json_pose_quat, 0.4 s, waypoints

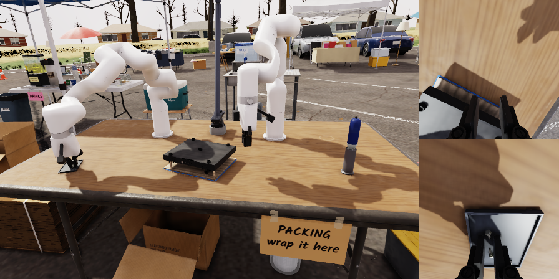R 520 -595 31, -21 -9 -97, 38 -92 0, 12. L 480 198 150, -1 -1 -100, 97 26 -1, 26. Camera 1441 247 524, -91 -19 -36, -19 98 -5
{"right": {"position": [0.520, -0.595, 0.031], "rotation": [0.023, 0.974, 0.193, -0.113], "gripper": 0.012}, "left": {"position": [0.480, 0.198, 0.150], "rotation": [0.000, 0.610, 0.793, -0.006], "gripper": 0.026}}

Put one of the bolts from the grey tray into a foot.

{"right": {"position": [0.520, -0.595, 0.030], "gripper": 0.000}}
